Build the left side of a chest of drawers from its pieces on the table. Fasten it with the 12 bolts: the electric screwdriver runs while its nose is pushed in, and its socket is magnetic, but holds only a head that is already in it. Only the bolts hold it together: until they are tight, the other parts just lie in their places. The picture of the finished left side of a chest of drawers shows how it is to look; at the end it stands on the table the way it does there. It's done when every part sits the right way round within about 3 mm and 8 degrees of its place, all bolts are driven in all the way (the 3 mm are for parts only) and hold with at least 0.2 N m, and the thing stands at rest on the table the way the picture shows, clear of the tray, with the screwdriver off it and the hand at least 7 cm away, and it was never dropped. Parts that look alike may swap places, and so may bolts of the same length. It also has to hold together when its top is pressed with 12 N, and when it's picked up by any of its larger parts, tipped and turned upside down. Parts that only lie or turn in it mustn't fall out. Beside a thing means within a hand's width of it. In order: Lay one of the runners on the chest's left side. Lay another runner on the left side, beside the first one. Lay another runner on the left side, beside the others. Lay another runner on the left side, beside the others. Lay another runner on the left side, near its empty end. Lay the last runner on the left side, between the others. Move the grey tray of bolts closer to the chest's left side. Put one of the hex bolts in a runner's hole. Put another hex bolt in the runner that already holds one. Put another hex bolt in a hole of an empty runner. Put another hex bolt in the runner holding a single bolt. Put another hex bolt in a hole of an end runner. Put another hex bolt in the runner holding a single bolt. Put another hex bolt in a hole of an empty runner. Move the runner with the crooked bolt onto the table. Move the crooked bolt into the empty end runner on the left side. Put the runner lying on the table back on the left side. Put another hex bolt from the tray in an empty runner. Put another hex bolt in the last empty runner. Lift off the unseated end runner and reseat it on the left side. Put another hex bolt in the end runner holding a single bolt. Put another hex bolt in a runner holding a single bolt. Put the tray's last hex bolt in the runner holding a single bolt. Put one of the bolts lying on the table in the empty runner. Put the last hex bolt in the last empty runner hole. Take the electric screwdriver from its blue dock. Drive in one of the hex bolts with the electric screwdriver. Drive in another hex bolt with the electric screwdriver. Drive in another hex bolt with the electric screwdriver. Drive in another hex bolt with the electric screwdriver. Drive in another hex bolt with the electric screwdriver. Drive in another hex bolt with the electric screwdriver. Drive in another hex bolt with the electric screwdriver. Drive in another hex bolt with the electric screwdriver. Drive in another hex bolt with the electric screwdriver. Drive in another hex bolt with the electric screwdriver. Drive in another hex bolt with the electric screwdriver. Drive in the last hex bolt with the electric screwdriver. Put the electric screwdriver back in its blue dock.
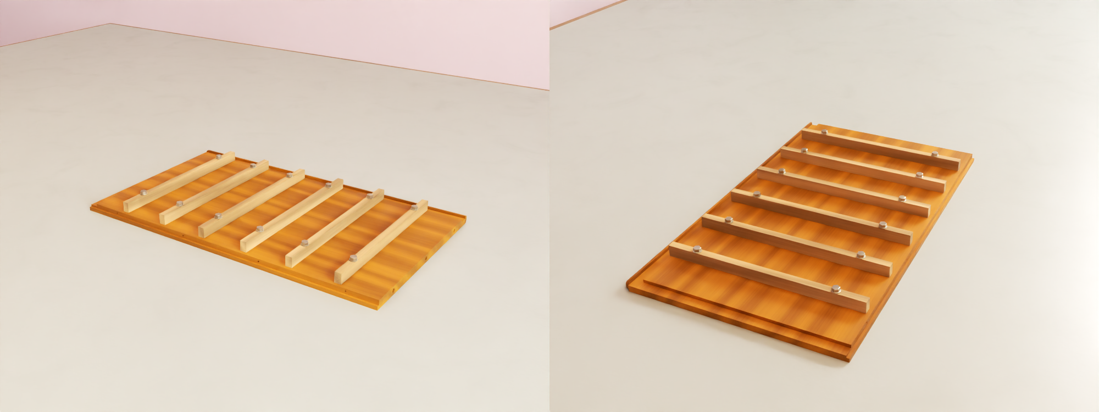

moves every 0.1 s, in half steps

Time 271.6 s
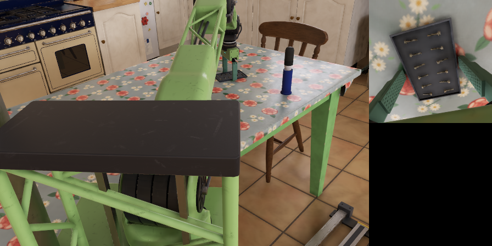C530 R543659633502600500471500596103e519552528

R500506500
hold
hold
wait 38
R500500500500500500490
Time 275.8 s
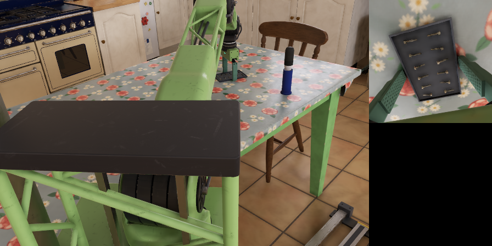C530 R543659633502600500471500596103e519552528

R500500500500500500490
R500500500500500500460
R500500500500500500490
R500500500500500500490
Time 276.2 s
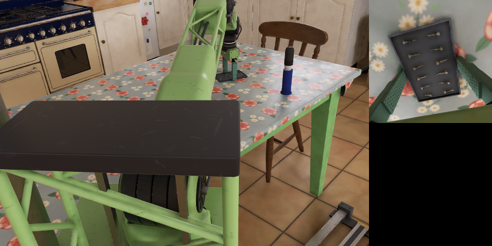C530 R543659633502600500471500596096e519552528

R500500500500500500490
hold
hold
hold
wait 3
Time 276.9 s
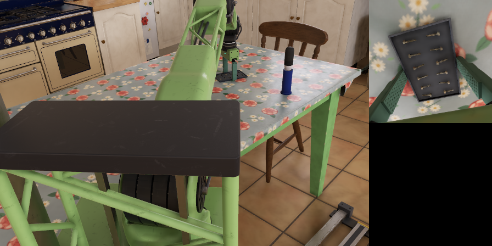C530 R543659633502600500471501596095e519552528

hold
hold
hold
hold
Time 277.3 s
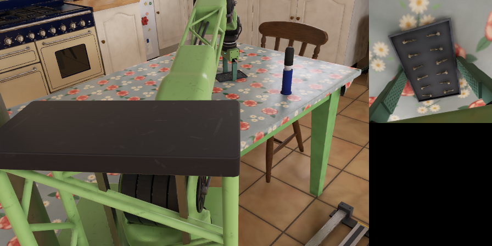C530 R543659633502600500470500596096e519552528

hold
hold
hold
hold
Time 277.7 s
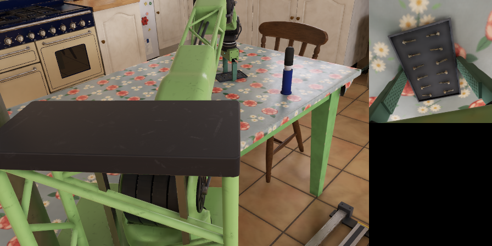C530 R543659633502600500471501596096e519552528

hold
hold
hold
hold
hold
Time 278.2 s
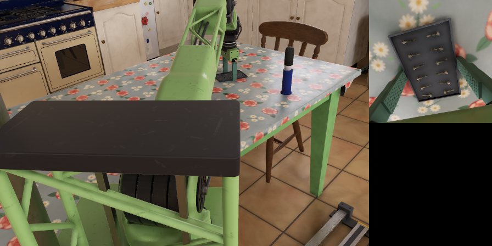C530 R543659633502600500471501596096e519552528

hold
hold
hold
hold
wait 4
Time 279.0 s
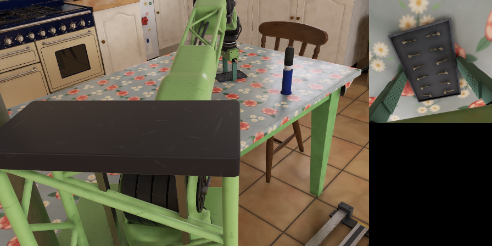C530 R543659633502600500471501596095e519552528

hold
hold
hold
hold
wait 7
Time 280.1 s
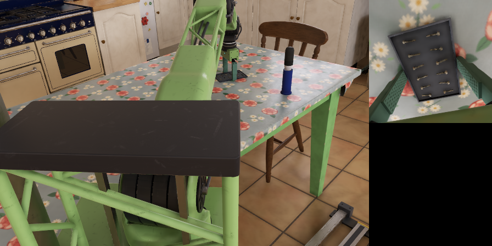C530 R543659633502600500471501596095e519552528

hold
hold
hold
hold
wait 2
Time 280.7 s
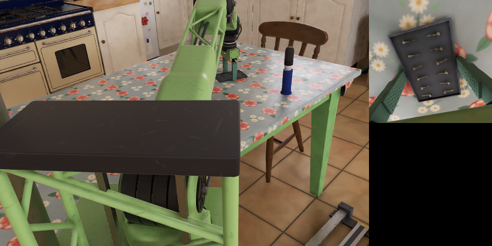C530 R543659633502600500471501596096e519552528

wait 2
R500498502
R500494502
R500488502
R500476502
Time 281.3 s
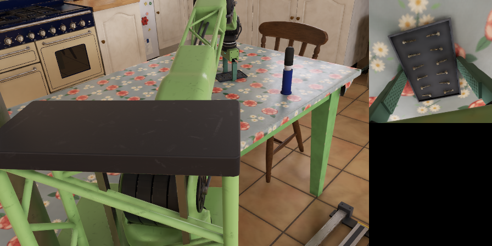C530 R543659633502600500471501596095e519552528

R500460502
R502444500
R504442499
R504444499
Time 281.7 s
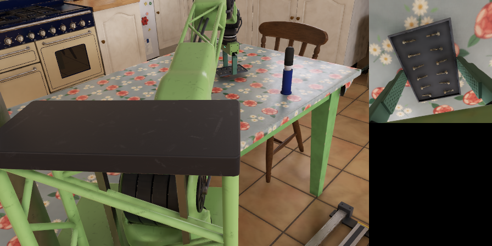C530 R544650633502600500471500596095e519547527

R502456500
R500464500
R500472502
hold
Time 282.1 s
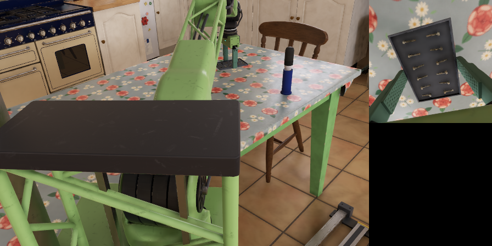C530 R544644633502600500471500596095e519544526

hold
hold
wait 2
B499501500
B493506501
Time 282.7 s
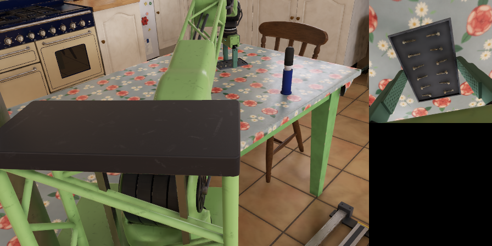C530 R544644633502600500471500596095e519544526

B485513502
B477520503
B470526504
B463532505
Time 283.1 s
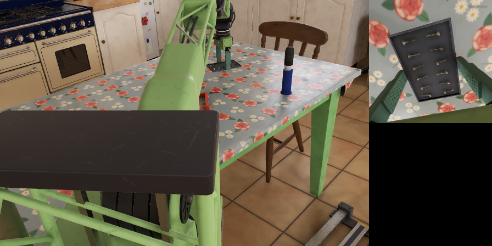C530 R533644626502600500470500595095e509544518

R498492498 B457537506
B453541507
B451544507
B450546507
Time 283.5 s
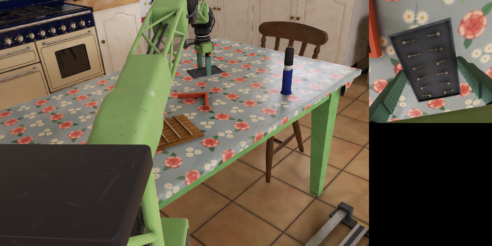C530 R508644610502600500468500595095e486544502

B450546507
B451545507
B453543507
B457541506
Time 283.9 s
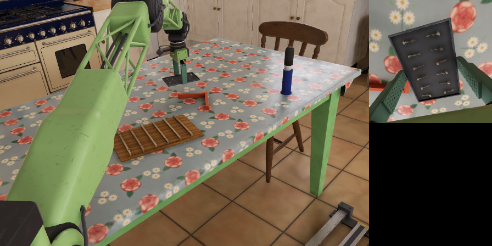C530 R480643593502600500466500594095e461544484

B462537505
B468531504
B474524504
B482517503
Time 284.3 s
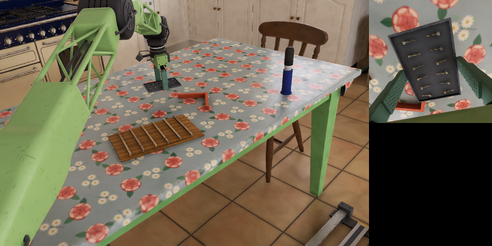C530 R462643580502600500465500594095e443544471

B490510502
hold
hold
hold
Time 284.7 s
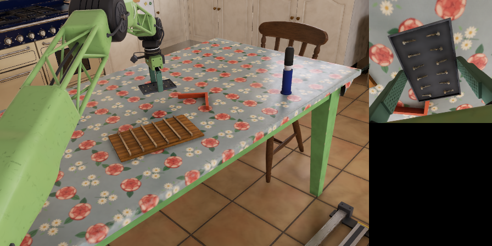C530 R458643578502600500465500594095e440544469

hold
hold
hold
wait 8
R498494498500504500500
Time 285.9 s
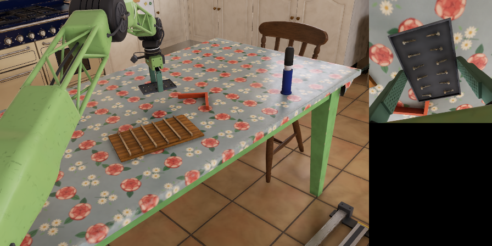C530 R458643578502600500465500594095e440544469

R497494494500508500500
R492494489500516500500
R490494485500524500500
R485498480500530500500
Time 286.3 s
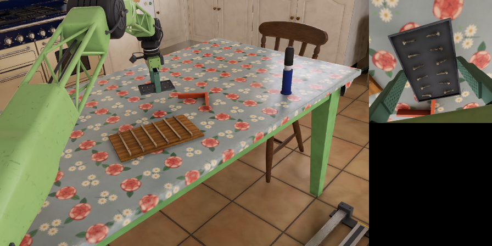C530 R457644576502600500476500597095e439541468

R484502476500534500500
R484500474500536500500
R484496474500536500500
R482496475500536500500
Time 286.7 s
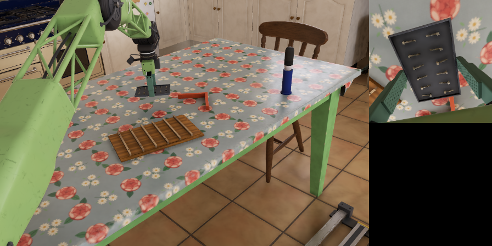C530 R453645571502600500502500600095e437535466

R480496475500536500500
R480494475498536500500
R480496477500538500500
R480502477500538500500
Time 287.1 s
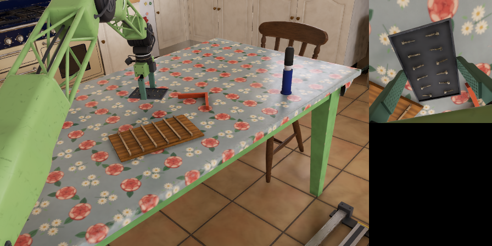C530 R450646566502600499530500595095e435530464

R480500477500536500500
R482498477500536500500
R484498474500536500500
R486498474498536500500
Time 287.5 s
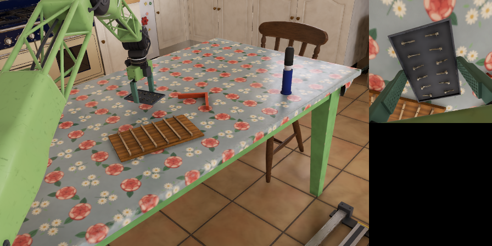C530 R446647561502600499555500584095e433525462

R484496476498536500500
R482496478500538500500
R482494477500538500500
R482496475500536500500
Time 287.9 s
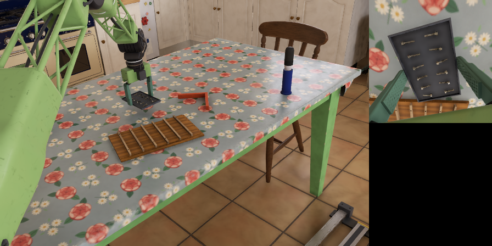C530 R443648557501600499574500567095e431521460

R482500477500534500500
R485504480500530500500
R488510486500524500500
R492518489500516500500
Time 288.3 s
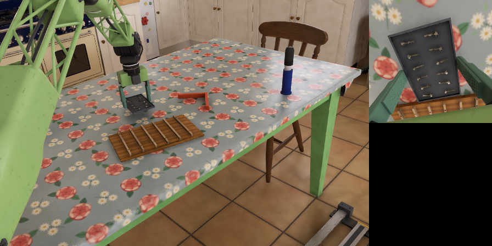C530 R439650552501600498589500546095e429519459

R495522493500508500500
R499522496
R500518498
R500512500
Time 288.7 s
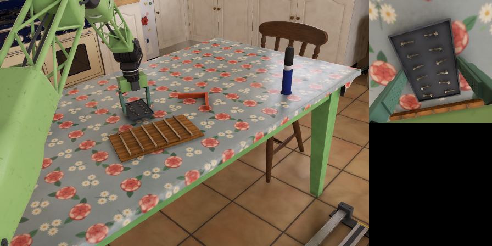C530 R439656551501600498590500543095e429521460

R498508498
R498506498
R500504500500502500500
R500500500
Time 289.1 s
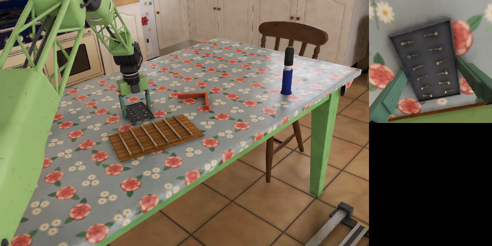C530 R438659551501600498591500542095e428523461

R500496500
hold
hold
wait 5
R500500500500500500514
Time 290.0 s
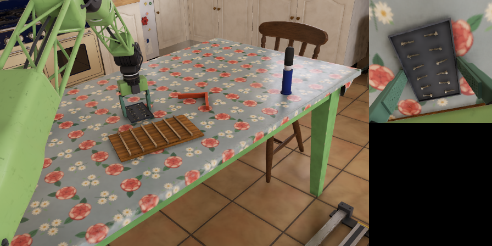C530 R438659551501600498591500542095e428523461

hold
hold
R500500498
hold
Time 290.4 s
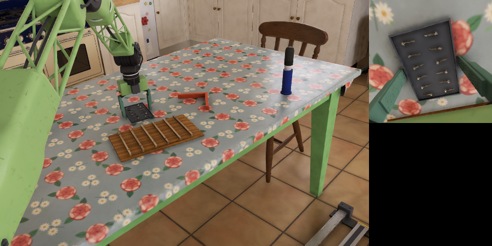C530 R438659551501600498591500542104e428523461

hold
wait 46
R500498500
R500492500
R500486500
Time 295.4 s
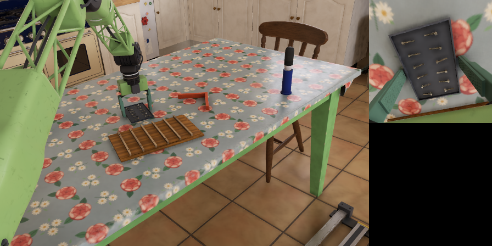C530 R438659551501600498591500542104e428523461

R498474500
R498466500500498500500
R498462500499494496500
R498466502497490492460
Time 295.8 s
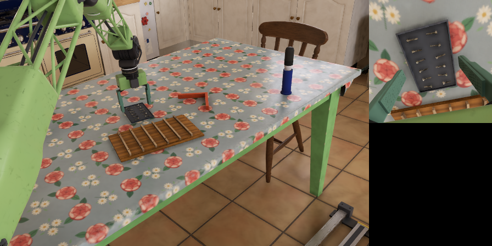C530 R438652551502600498590499544104e428519459

R492474503494484489460
R490486502493480483460
R485496504493476479460
R483502505492472477460
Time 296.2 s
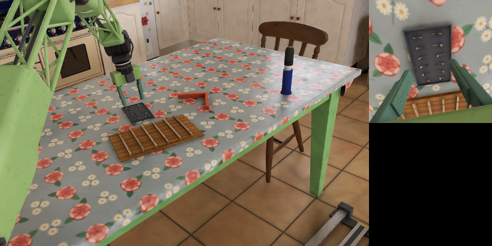C530 R436648551514599495582492556063e422519459

R485506506492470477460
R485504506492470477463
R487504506492472475500
R485502506492472475500
